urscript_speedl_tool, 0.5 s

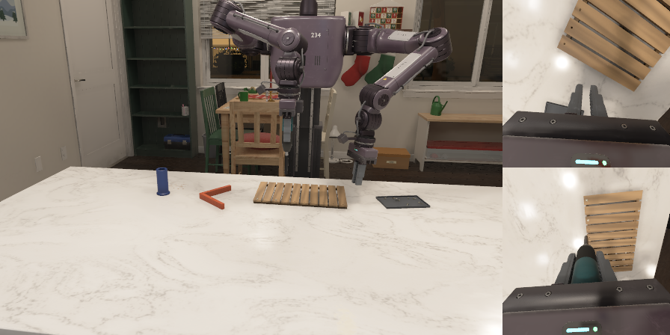R 114 276 1210, 0 100 1, 16 -1 99, 33. L 358 440 1258, -10 99 -3, -27 0 96, 12. Base. Camera 1273, 0 30 95, 100 0 0

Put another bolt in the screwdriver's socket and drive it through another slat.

speedl(in_tool([-0.001, 0.000, 0.000, 0.00, 0.00, 0.00]), a=5) # right
rq_move(255) # right
speedl(in_tool([-0.233, -0.044, 0.004, -0.03, -0.15, 0.21]), a=5) # left
rq_move(228) # left
set_base([0.000, 0.000, 0.000])
